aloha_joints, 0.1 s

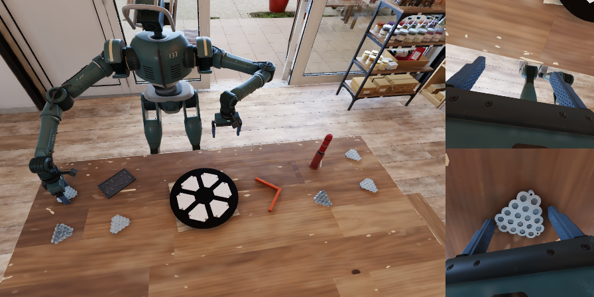R joints 76 46 -98 44 -84 71 -113, 553 -473 13, 0 0 -100, 94 34 0, 91. L joints 82 65 -84 117 -93 90 -128, 401 280 152, 0 -1 -100, 1 -100 1, 110. Torso joints 360. Base. Camera 1207 107 983, -65 13 -75, 15 99 4
[1.434, 1.140, -1.460, 2.035, -1.625, 1.579, -2.241, 1.00, 1.331, 0.811, -1.712, 0.770, -1.457, 1.233, -1.968, 0.83, 0.360, 0.000, 0.000, 0.000]

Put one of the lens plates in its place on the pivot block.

[1.434, 1.139, -1.460, 2.034, -1.625, 1.580, -2.241, 1.00, 1.331, 0.810, -1.712, 0.769, -1.457, 1.234, -1.968, 0.81, 0.360, 0.000, 0.000, 0.000]
